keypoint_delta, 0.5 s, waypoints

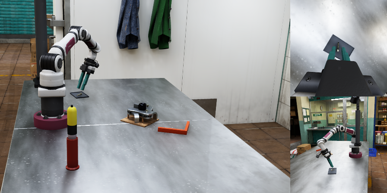R -352 578 2134, -31 93 -20, -82 -15 55, 19. Camera 1391, 1 28 96, 100 -4 0

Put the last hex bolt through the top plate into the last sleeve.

R500531504498500500498499501
